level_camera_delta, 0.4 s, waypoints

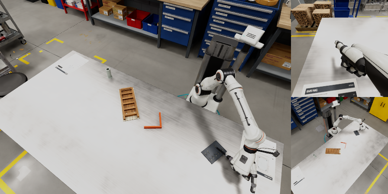R 622 1067 230, 45 85 -27, -77 22 -60, 0, tips 92 135 113, 31 54 89, 8 50 80, -17 52 71, -40 57 89. Base. Camera 1847, 0 78 63, 100 0 0

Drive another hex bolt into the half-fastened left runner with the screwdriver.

R497500506500500501500t499501500i500504496m500504499r500501498l499502499 B500501500
